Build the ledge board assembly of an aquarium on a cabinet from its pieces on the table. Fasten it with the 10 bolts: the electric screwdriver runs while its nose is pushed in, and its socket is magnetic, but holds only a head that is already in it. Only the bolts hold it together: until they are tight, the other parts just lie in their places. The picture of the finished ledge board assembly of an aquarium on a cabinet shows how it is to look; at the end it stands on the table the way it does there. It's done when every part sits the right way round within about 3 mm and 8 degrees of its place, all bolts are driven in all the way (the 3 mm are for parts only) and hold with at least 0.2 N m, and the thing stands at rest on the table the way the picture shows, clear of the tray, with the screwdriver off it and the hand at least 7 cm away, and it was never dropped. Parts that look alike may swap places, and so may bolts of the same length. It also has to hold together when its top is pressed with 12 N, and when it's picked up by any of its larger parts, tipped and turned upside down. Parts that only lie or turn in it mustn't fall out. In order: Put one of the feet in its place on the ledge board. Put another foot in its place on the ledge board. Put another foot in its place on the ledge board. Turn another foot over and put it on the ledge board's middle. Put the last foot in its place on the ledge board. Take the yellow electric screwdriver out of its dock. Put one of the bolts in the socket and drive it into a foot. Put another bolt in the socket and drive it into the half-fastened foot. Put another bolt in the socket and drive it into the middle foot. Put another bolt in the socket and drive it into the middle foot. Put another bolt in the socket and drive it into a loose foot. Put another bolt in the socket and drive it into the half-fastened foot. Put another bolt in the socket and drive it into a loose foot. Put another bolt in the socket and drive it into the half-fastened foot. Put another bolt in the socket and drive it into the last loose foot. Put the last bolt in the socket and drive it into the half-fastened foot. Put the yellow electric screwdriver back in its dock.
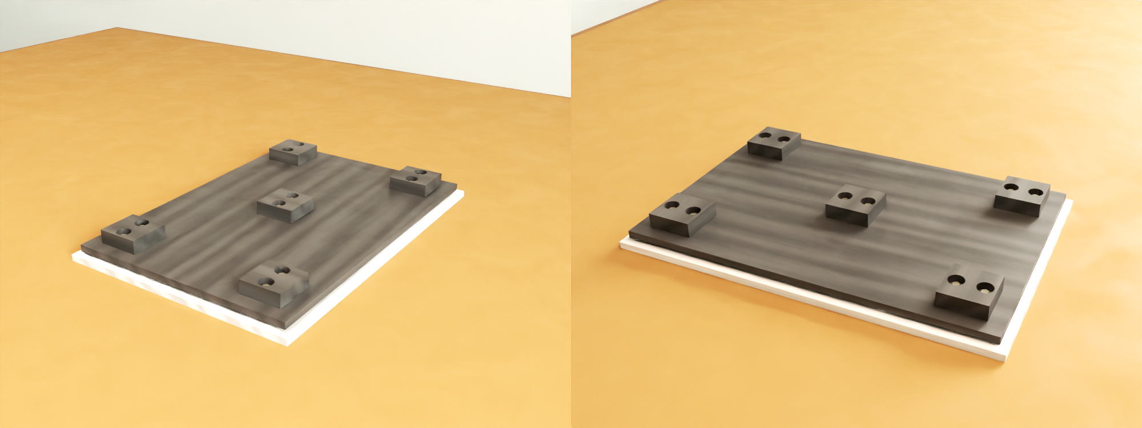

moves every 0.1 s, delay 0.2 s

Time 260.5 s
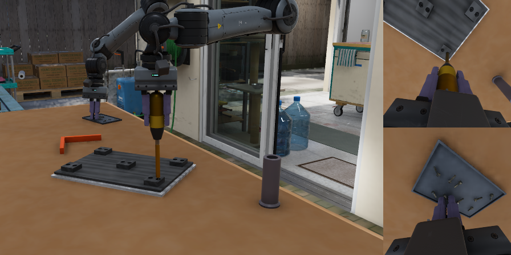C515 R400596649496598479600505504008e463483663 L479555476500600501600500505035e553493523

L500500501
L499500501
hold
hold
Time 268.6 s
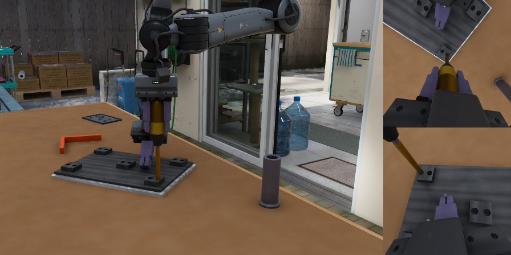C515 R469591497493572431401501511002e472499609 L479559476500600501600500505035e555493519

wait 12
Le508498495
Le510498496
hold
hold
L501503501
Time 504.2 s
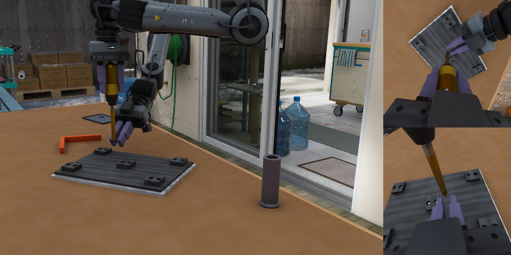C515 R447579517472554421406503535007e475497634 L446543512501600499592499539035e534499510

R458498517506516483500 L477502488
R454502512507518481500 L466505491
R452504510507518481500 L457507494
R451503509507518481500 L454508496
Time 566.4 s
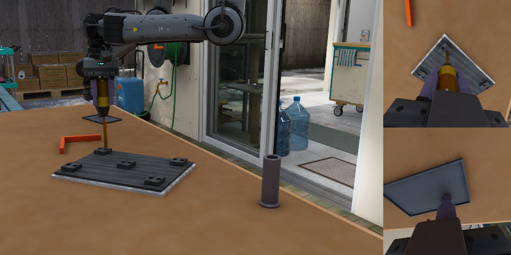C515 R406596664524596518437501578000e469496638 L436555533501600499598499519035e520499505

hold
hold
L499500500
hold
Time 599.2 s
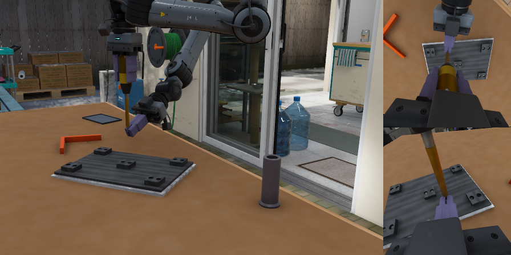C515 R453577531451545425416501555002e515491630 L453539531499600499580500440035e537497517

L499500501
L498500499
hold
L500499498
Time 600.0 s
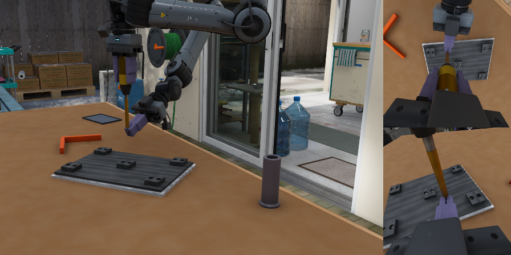C515 R453577531451544425416501555002e515491630 L452539530499600500579500439035e537497517

L501500501
L499500500500499499500
L499500500500497499500
L499500500500496499500
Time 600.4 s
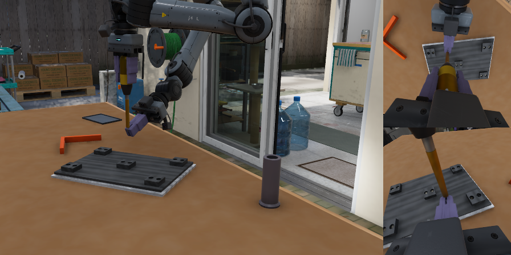C515 R453577531451545425416501555002e515491630 L453539531499600499579501438035e538497516

L500500499500497500500
L500500499500497500500
hold
hold
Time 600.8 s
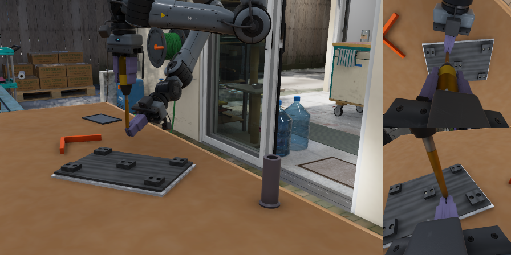C515 R453577531451545425416501555002e515491630 L452539531499600500582501442035e537497516

hold
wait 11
R500500500500500500514 L501500501
R500500500500500500512
L500500500
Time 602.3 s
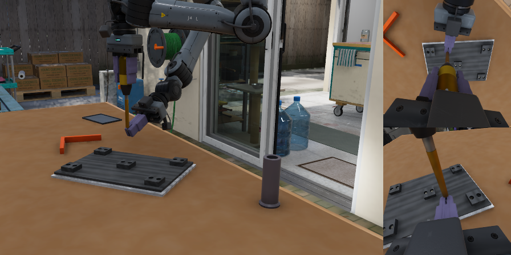C515 R453577531451545425416501555002e515491630 L453539531499600499582500443035e537498516

hold
hold
hold
R502500503
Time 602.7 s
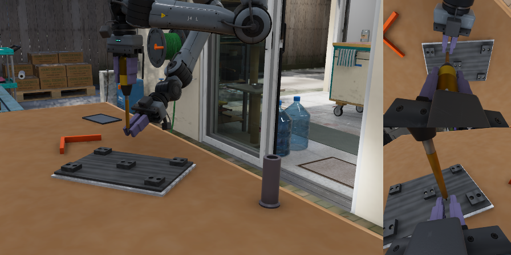C515 R453577531451545425416501555014e515491630 L453539531499600499582500443035e537498516

R506498509
R509496514 L497499498
R510496514 L491500493
R508496510 L483504496
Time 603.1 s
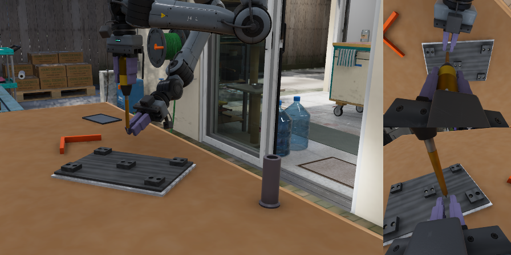C515 R455576534451545425416501555014e517490633 L452539530499600499582500443035e537498516

R503497505 L475512508
L471517520
L469518526
L474517523
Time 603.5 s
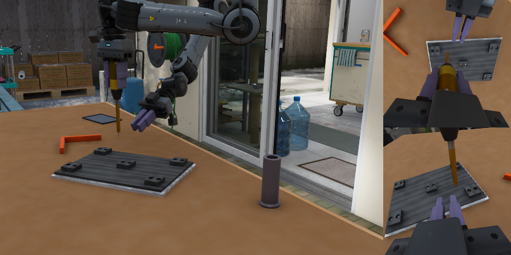C515 R457575537451545425417501555014e519488636 L441546535500600499582500443035e526499513

L484515515
L493511507
L498505502
hold
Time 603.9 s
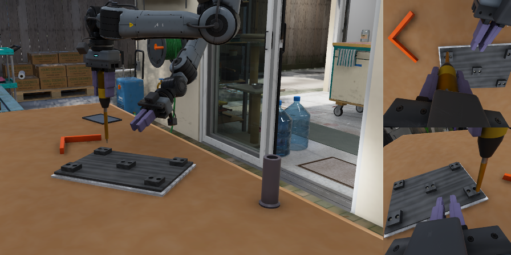C515 R457575537451545425417501555014e519488636 L434552541499600499582500443035e516498509

hold
hold
hold
hold
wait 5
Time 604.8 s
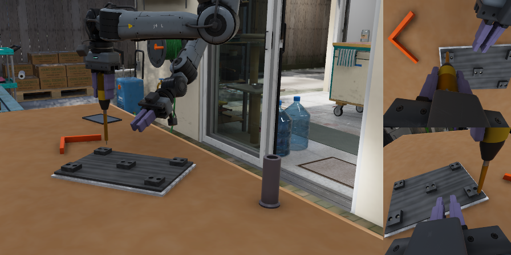C515 R457575537451545425416501555014e519488636 L434552541499600499582500443035e516498509

hold
hold
hold
hold
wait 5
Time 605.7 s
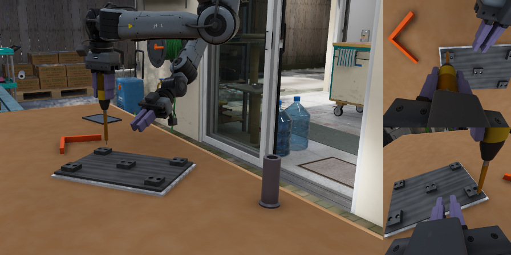C515 R457575537451545425416501555014e519488636 L434552541499600499582500443035e516498509

hold
hold
hold
hold
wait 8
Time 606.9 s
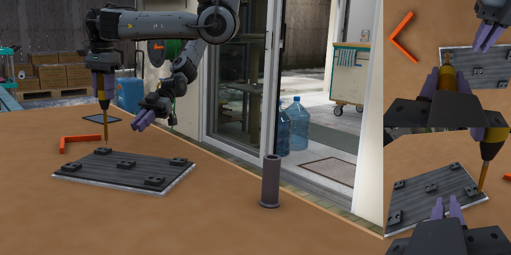C515 R457575537451545425416501555014e519488636 L434552541499600499582500443035e516498509

hold
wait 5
L499499499
L496500496
L493502491
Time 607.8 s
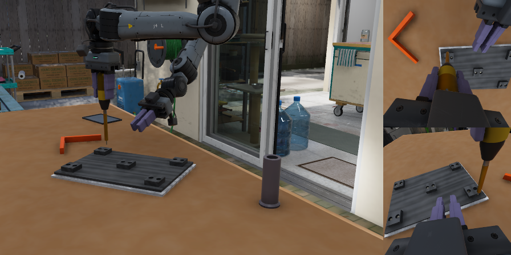C515 R457575537451545425416501555014e519488636 L434552541499600499582500443035e516498509

L491502488
L492502488
L495504492
L499507497
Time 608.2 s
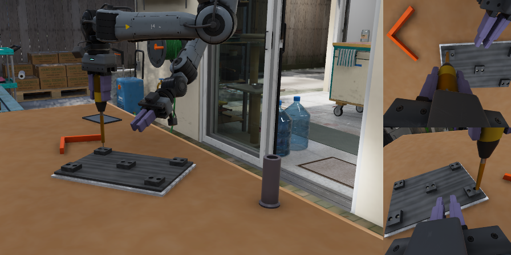C515 R457575537451545425416501555014e519488636 L431553537499600499582500443035e514498508

L501505499
L500502500
hold
L499501501
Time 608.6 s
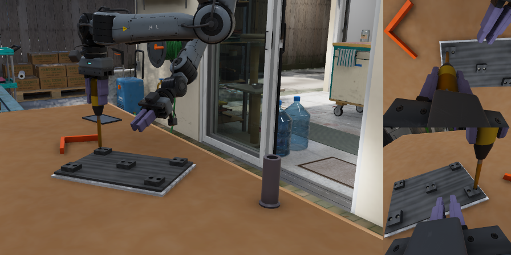C515 R457575537451545425416501555014e519488636 L431555535499600499582500443035e513498506

L499501500
L499501499
L500500499
L501498499
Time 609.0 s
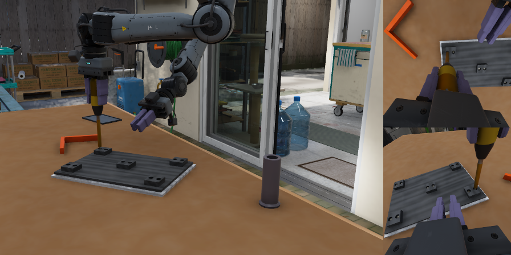C515 R457575537451545425416501555014e519488636 L430556535499600499582500443035e513498506

L502498500
L502499500
L501499501
L499499502
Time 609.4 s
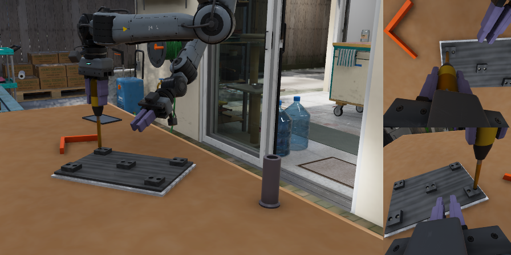C515 R457575537451545425416501555014e519488636 L431556535499600499582501443035e514498506

L498499501
L498499499
L499499497
L501499497
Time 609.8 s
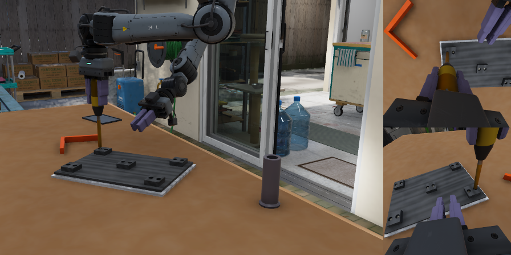C515 R457575537451545425416501555014e519488636 L430556535499600499582500443035e513498506

L501500500
L499500502
hold
L499499501
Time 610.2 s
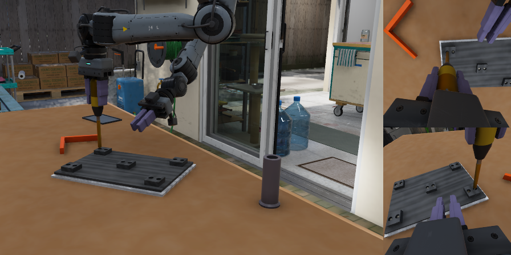C515 R458575537451545425416501555014e519488636 L431556535499600499582500443035e513498506

hold
hold
hold
hold
